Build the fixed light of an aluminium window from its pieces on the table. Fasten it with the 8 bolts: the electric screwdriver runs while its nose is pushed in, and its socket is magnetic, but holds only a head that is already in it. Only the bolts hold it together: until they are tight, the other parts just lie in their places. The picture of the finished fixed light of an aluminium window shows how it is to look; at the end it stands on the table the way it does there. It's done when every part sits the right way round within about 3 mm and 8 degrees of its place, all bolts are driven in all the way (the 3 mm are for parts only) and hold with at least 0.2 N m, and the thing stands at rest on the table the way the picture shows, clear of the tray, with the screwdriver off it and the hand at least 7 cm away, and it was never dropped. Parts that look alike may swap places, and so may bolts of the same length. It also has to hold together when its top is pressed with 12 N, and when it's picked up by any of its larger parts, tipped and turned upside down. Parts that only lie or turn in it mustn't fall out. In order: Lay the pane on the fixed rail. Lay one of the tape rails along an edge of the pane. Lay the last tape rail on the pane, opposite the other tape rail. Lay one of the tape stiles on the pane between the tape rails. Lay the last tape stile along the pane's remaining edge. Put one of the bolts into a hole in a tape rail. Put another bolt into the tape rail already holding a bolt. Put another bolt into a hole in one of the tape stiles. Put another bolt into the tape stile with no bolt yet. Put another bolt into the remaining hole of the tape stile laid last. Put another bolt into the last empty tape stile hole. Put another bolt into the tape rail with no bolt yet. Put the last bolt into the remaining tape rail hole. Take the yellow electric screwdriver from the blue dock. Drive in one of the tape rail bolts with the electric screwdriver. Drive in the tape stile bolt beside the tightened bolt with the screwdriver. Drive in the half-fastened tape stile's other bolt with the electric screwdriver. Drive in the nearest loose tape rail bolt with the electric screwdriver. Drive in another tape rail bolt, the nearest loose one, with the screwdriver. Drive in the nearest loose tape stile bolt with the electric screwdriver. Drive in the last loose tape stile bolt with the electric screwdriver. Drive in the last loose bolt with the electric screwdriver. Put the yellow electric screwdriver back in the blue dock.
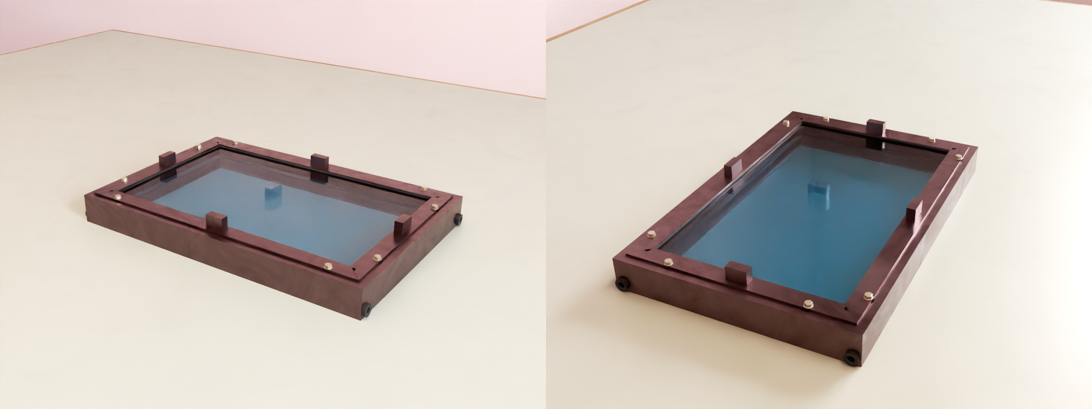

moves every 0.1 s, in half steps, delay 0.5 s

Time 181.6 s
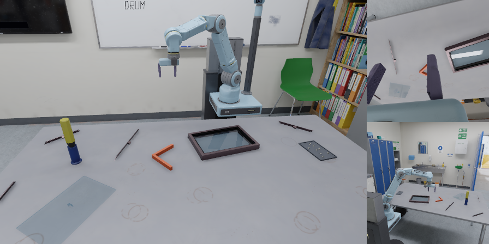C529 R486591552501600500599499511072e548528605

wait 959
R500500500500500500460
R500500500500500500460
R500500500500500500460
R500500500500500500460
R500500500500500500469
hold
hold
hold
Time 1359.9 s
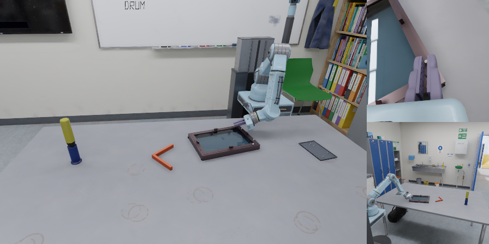C529 R571653523409540507507499600006e629561556

R500500500
hold
hold
R503496501
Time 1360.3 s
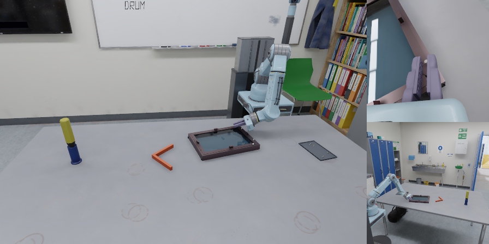C529 R571654523409540506507499600011e629561556

R505492502
R508488503
R509488501
R508488499
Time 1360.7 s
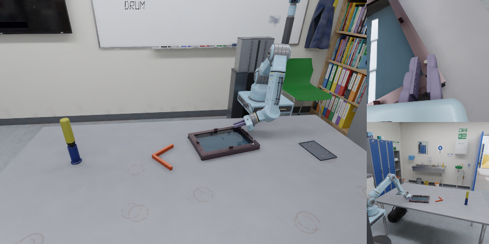C529 R571654523409540506507499600012e629561556

R509486496497500499500
R510484494490504497500
R525478482477510492500
R542474469463518488500e497476520
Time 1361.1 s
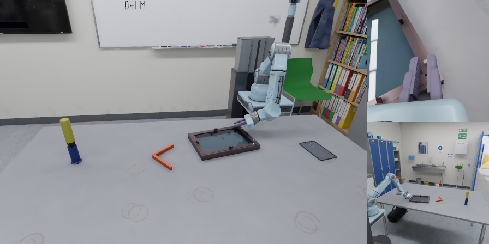C529 R573652524409540506507499600012e631559557

R554476462454524486500
R562480455449528483500
R568486455449530483500
R572492453448532481500
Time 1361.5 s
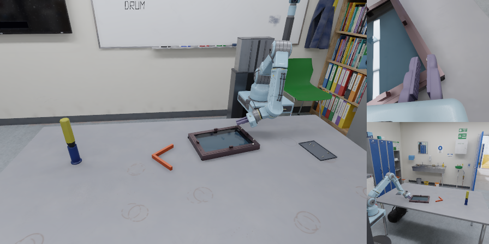C529 R576648522410544506510507599012e631556560

R569498452450534481500
R568500453452536482500
R569502452454538481500
R569502452456540480500e504516488
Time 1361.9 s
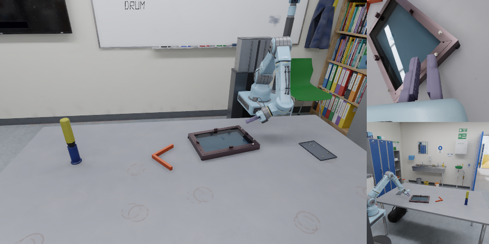C529 R589644512417556505532540586012e632552562

R571504449456542480500
R571506449458542480500
R571508451460544479500
R570508454462546480500
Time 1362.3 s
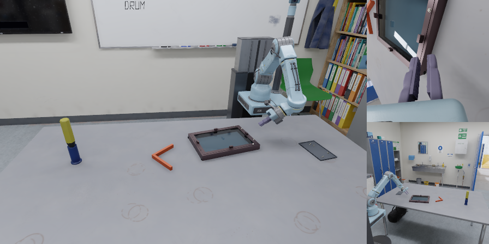C529 R607643501429570503562561549012e635554561

R570506454464548479500
R571504456466548479500
R568506455467550481500
R568508453469550480500e515538477
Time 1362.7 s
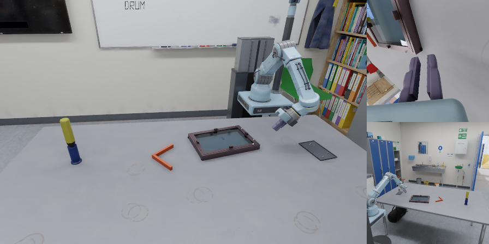C529 R620644491439579502579560511012e637559557

R569510452472552478500
R567512451474552478500
R569518452474552478500
R568522454476554477500
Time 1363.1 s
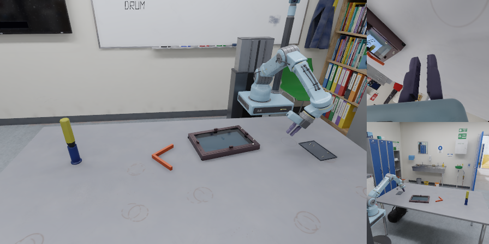C529 R638646480454589500581542460012e642565552

R566528455481556477500
R563532459483554479500
R552530467487544482500
R537520475491530486500
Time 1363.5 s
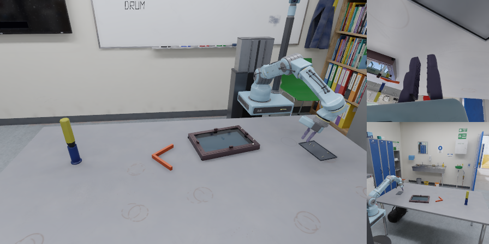C529 R651648470467594498566522428012e647576547

R520512484495516491500
R507504495499506496500
hold
R500500500
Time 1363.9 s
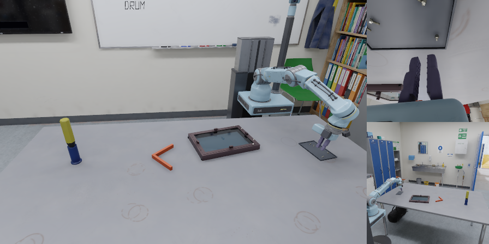C529 R665654462480598496535504406012e655591542

hold
hold
hold
hold
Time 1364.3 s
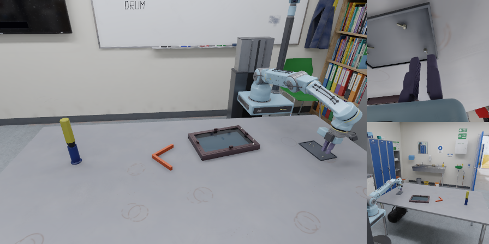C529 R667656460484599496527500404012e656596541

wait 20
R504506500
R509510501500498500500
R512516504500496500500
R513520506500496500500
R510518503
R507518502500498500500
R498512501
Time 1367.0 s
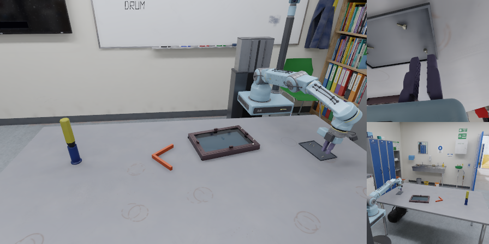C529 R668657460484599496528500404012e657596541

R491508499
R486504497
R488504496
R489502498
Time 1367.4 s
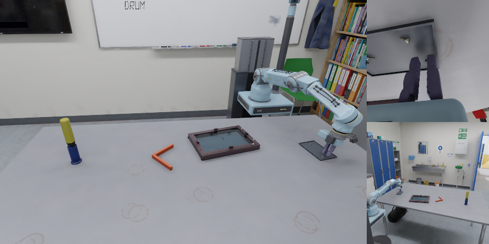C529 R670661461484599495530500405012e657597541

R490502497
hold
hold
hold
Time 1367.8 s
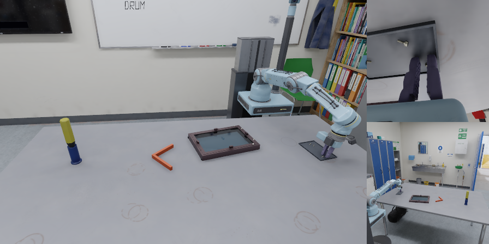C529 R668662460484599495531500405012e656597540

R500502500500500500488
hold
hold
hold
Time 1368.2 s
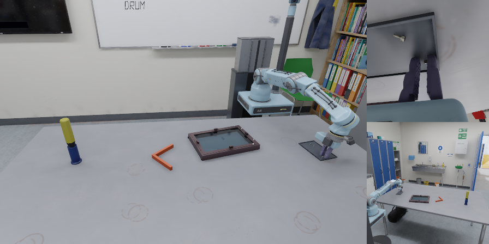C529 R667662460484599495531500405012e656597540

hold
hold
hold
hold
hold
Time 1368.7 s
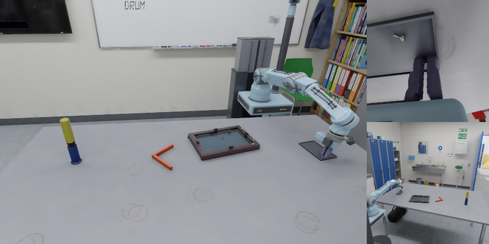C529 R667662460484599495531500405006e655597540

hold
hold
hold
hold
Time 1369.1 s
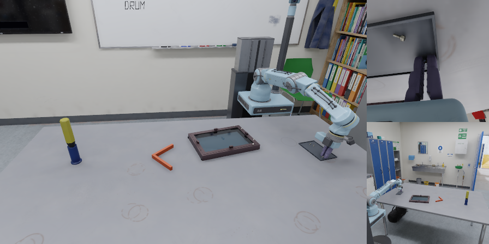C529 R667662460484599495531500405006e655597540

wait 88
R498498501
R494490502501498502500
R484480504501492504500
R466472511505480507500
R444466517509470512500e463450510
R426464524512460515500
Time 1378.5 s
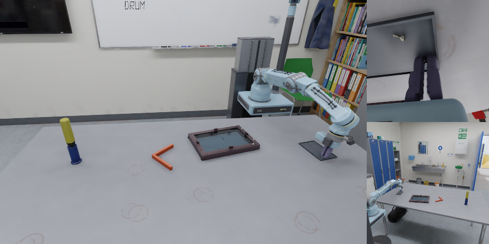C529 R667662460484599495531500405006e655597540

R415468529515454518500
R408472529516452520500
R409476526518452519500
R408478527520452518500
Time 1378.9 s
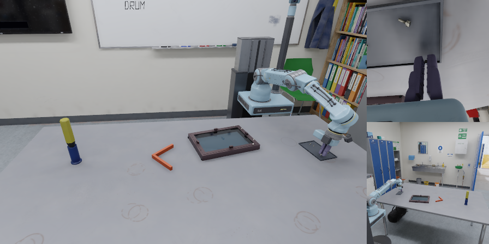C529 R661658462481598496541504409006e651589542

R404478530522452517500e455464522
R404484530522452517500
R408490527524454519500
R410490528526456518500
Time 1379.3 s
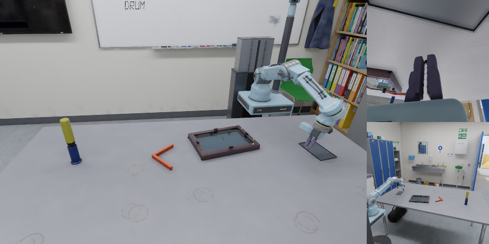C529 R643651468469595497568520429006e641578546

R409490531525458516500
R405490532528458517500
R406490530530456516500e462484517
R404492528532456516500
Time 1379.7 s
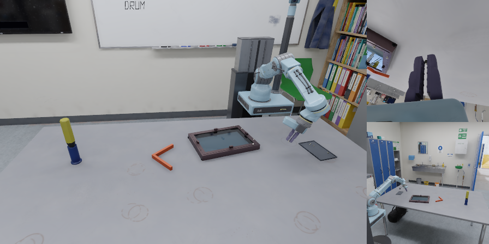C529 R619647475456590499585541467006e632571550

R402490529532458516500
R408490527532460516500
R409490526534462515500
R408492527536464516500
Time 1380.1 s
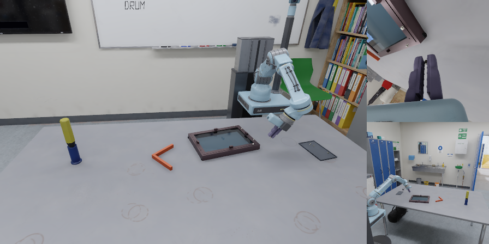C529 R602645480446584501584554501006e624566554

R403492531539462517500e465498514
R403494531538462515500
R400496530540464515500
R406500528540468515500
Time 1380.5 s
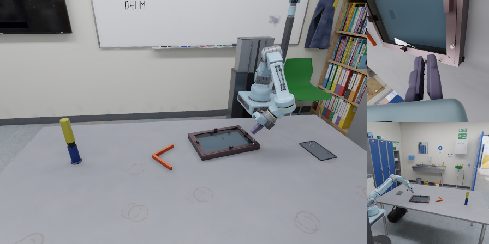C529 R578643487436577503569557544006e618564557

R409502526540468515500
R406506528542468514500
R408510527542470514500
R413516525542472514500
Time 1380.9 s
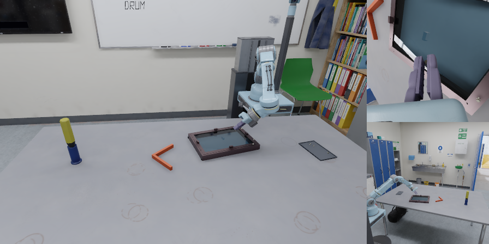C529 R557641494426567504546545577006e610564560

R423516523538476511500e468528501
R441512520531482509500
R461508515520488507500
R483504506510494503500
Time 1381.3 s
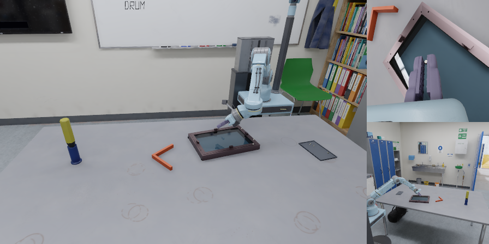C529 R539642499419559506524525594006e604568560

hold
R500498500500500500500
R500500500
hold
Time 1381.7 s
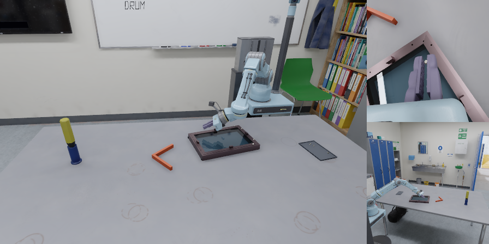C529 R524645504414551506508500600006e599573560

hold
hold
hold
hold
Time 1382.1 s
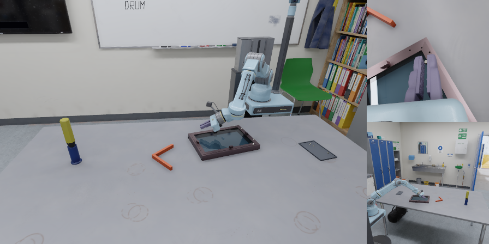C529 R522646505414550506506497600006e599573560

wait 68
R492504501
R482510503
R472514504
R470514505
R474516504
R482518503
R490514502
R496512500
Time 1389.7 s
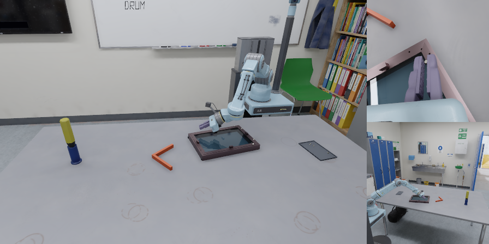C529 R519648505414550507506497600006e597576560

R499510498
R500508500
R501506502
hold
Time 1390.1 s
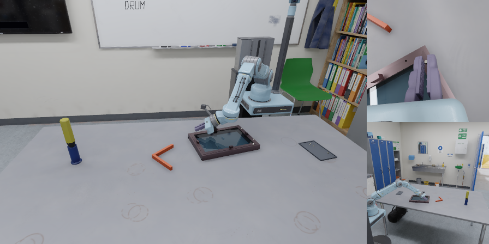C529 R514651506414550506506498600006e594579560

R500502500
hold
hold
hold
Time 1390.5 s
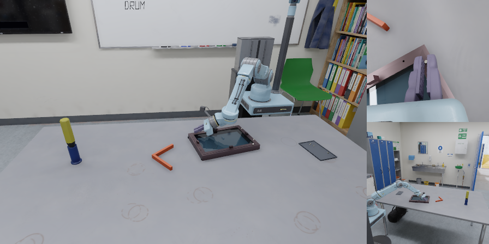C529 R514653506414550506506498600006e594580559

hold
hold
hold
hold
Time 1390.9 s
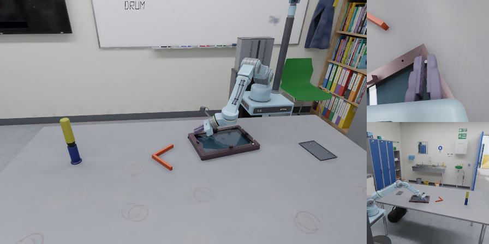C529 R514653506414550506506497600006e594581559

hold
hold
hold
hold
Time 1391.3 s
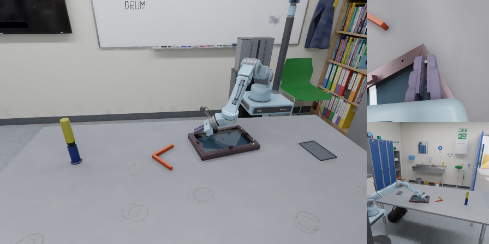C529 R514653506414550506506498600006e594581559

hold
hold
hold
hold
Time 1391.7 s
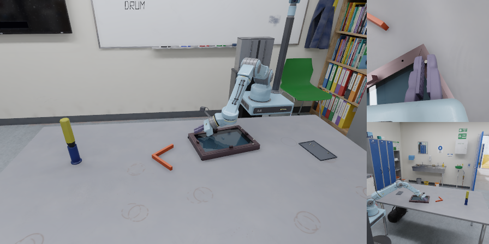C529 R514653506414550506506498600006e594581559

hold
hold
hold
hold
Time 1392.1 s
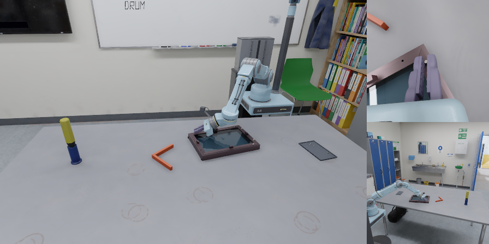C529 R514653506414550506506498600006e594581559

hold
hold
hold
hold
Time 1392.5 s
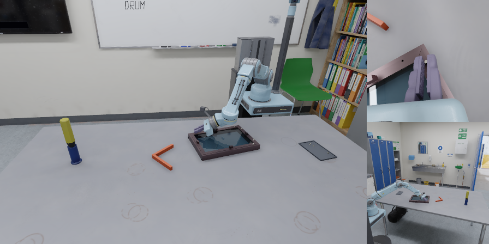C529 R514653506414550506506498600006e594581559

hold
hold
hold
hold
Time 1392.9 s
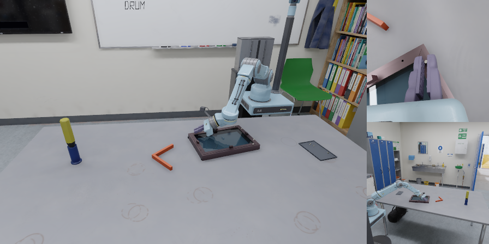C529 R514653506414550506506498600006e594581559

hold
hold
hold
hold
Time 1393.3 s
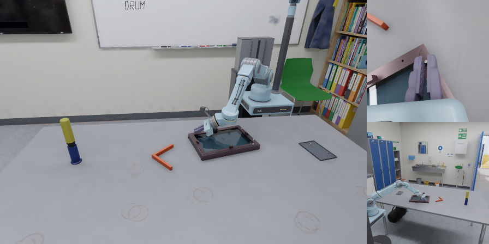C529 R514653506414550506506498600006e594581559

hold
hold
hold
hold
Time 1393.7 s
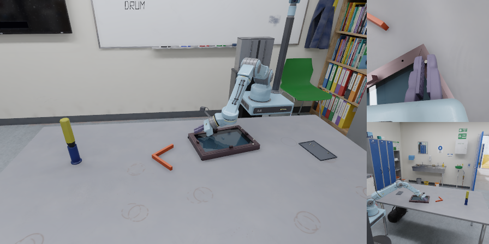C529 R514653506414550506506498600006e594581559

hold
hold
hold
hold
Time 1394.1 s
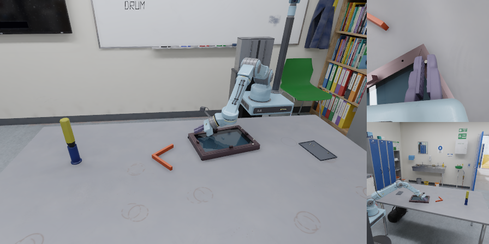C529 R514653506414550506506498600006e594581559

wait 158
R500502500
R500504500
R500506500
hold
R500502500500500500514
R500502500500500500506
hold
hold
hold
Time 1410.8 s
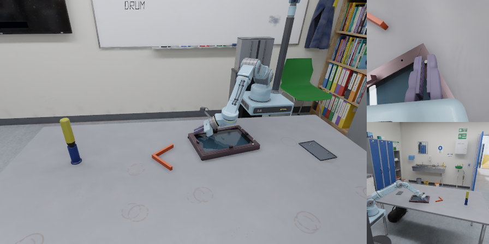C529 R514654506414550506506498600006e594581559

R501498502
R503494503
R506488504
R507486502
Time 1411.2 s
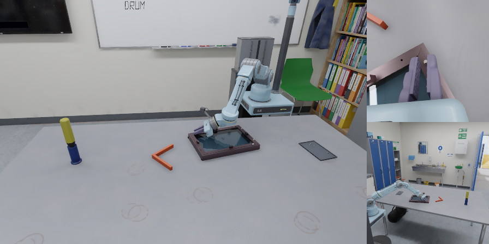C529 R514654506413550506506498600012e594581559

R506486500
R508490499
R510490498
R516486496503498497500
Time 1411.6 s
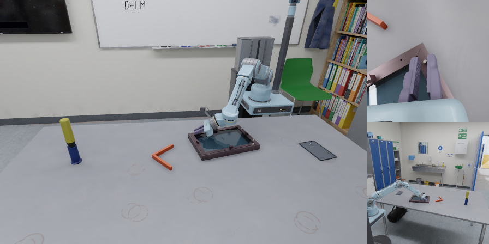C529 R515653506414550506506498600012e595580559

R537480490505496492500e508474510
R563476485506494487500
R578480481509494484500
R588482479510494481500
